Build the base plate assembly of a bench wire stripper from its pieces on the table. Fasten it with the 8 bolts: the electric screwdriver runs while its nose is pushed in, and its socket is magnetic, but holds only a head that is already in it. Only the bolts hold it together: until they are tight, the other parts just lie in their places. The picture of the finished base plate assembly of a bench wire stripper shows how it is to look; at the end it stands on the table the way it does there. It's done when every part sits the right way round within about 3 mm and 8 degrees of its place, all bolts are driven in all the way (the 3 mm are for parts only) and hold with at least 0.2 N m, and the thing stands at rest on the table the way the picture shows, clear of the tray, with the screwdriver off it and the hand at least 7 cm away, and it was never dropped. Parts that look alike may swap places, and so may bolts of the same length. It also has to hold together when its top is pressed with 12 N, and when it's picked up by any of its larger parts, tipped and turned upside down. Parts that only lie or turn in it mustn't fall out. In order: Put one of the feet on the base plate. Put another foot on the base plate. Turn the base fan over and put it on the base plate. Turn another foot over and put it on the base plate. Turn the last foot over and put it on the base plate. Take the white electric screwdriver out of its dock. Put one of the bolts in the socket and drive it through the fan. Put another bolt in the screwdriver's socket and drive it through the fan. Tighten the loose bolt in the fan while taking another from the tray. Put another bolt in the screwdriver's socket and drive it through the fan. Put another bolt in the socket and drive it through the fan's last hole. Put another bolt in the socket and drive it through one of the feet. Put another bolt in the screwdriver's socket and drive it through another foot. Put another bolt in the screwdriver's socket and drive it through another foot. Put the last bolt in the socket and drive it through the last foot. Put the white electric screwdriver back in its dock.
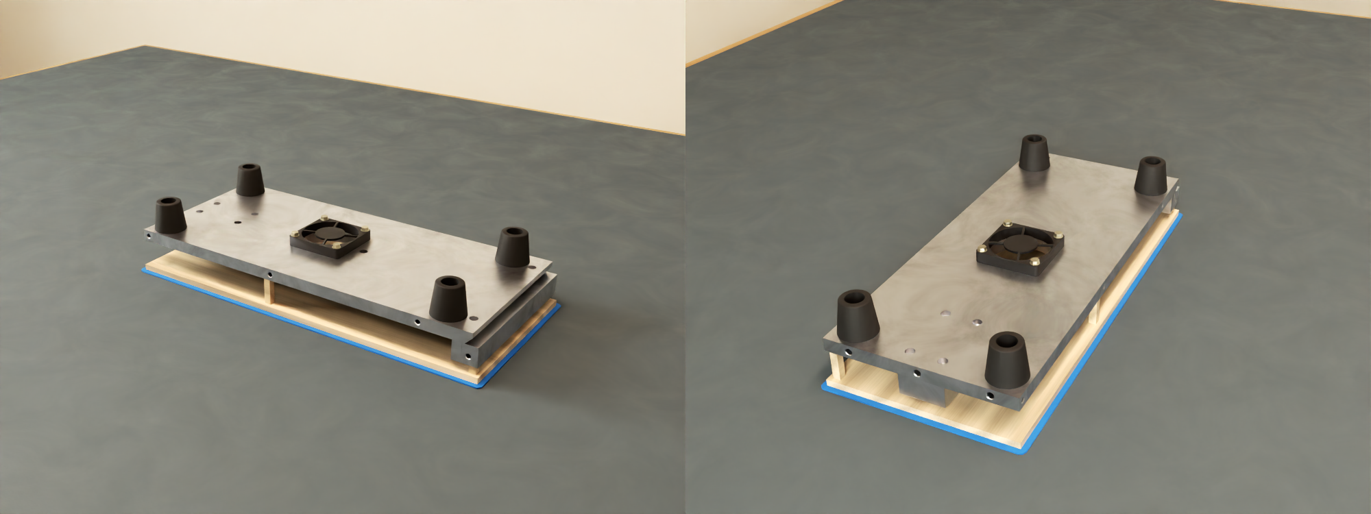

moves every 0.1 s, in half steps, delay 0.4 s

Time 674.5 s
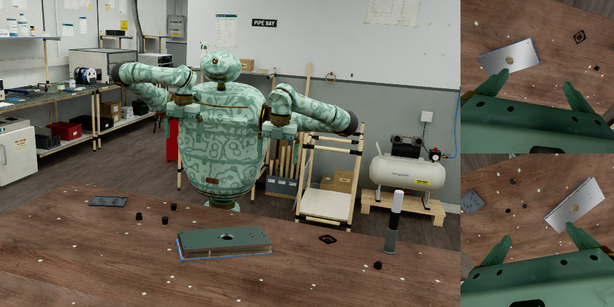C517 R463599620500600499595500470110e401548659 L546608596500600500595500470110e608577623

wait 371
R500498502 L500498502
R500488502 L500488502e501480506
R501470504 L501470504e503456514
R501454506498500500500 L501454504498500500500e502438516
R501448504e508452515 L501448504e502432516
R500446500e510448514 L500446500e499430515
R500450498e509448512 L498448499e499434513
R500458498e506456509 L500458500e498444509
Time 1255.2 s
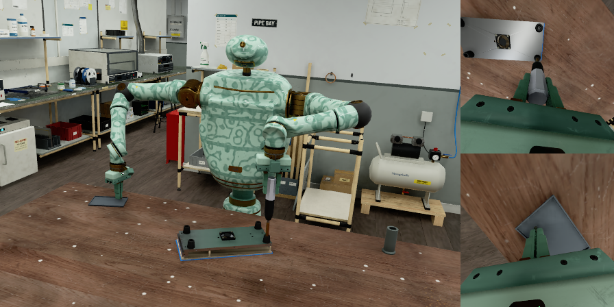C517 R389683678499600500455500411002e387575727 L541632584500600500600500506029e611564601

R585468444480500460500 L455462525500522500500
R589472443477500456500 L441464537500528500500
R591474441476500452500 L426466545500532500500
R592474437474500451500 L417468547500536500500
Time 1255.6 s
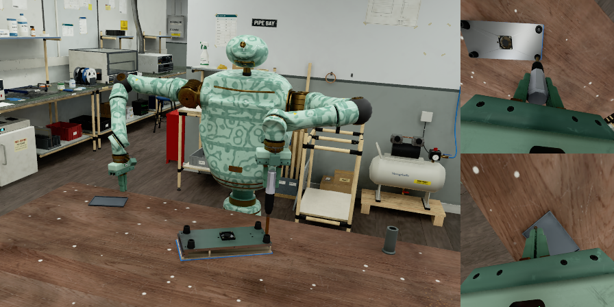C517 R397673672509599496455501411002e386565724 L540626585500600500600500504029e610560601

R593476434473500449500 L417472547500536500500
R595476434473500449500 L419474548500536500500
R595478434473500449500 L421474546500536502500
R594478436473500449500 L420474542500536502500
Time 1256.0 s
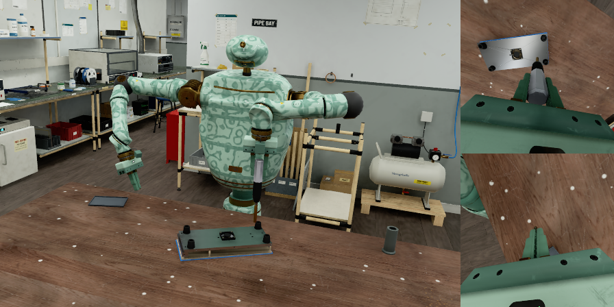C517 R415666660538590481455501411002e386570725 L528618592500600500599500485029e599555598

R592480437473500449500 L420474542500536502500
R588484438474500451500 L421472546498536500500e417494508
R588492439477500454500e567620471 L421470548498536500500
R586496440477500458500 L421470548500536500500
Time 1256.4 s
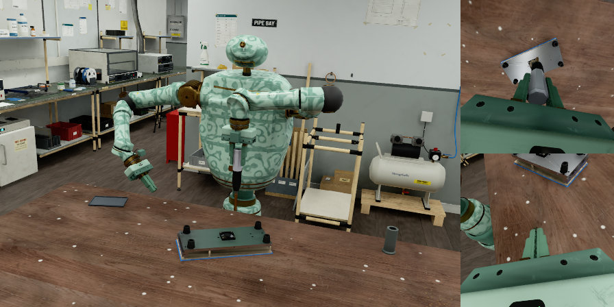C517 R435661646567566467455501411002e389590728 L510613602500600501591500459029e582551596

R581494445482500467500 L425470547500534502500
R574498455488502476500 L434478543500532502500
R562492466492502485500 L444482532500528502500
R548490478 L457492525500520500500e454512515
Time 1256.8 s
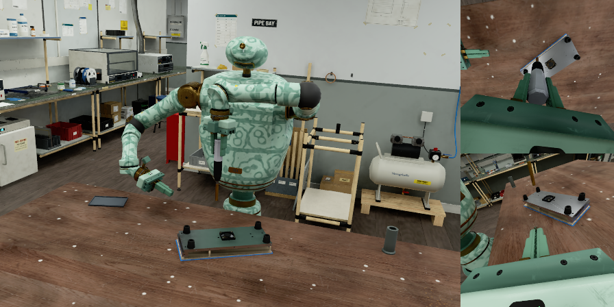C517 R454659633585531458456500410002e400616724 L493608611501600500577499436029e563549597

R535490490500500498500 L475500514500512500500
R523492494 L489506507
R512496499 L496504501
hold
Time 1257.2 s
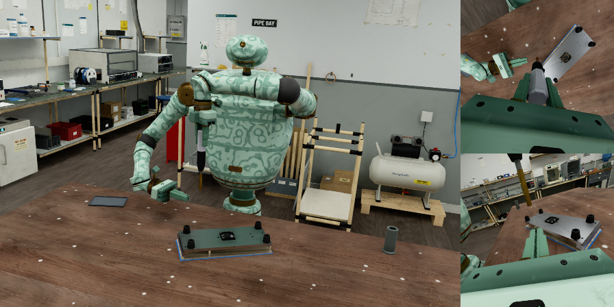C517 R470657623589509456456500410002e413631716 L478603620501600501560500420029e548548602

hold
hold
L502498501
hold
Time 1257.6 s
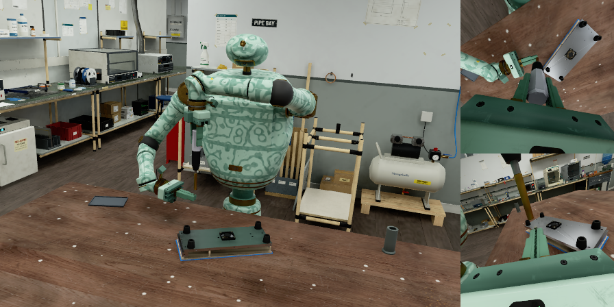C517 R475656621589508456456500410002e415632714 L475604622501600501555500417029e544550604

hold
hold
hold
hold
hold
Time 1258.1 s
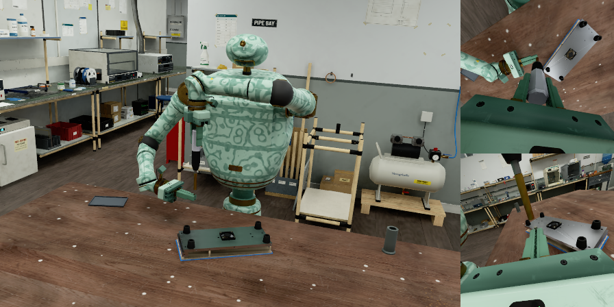C517 R475656621589508456456500410002e415632714 L475604622501600501555500417029e544550603

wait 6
L500498500
L500502500
L500506500
L500508500
L502508500
L502506500
L500506498
L500506498
R500498500 L500508498
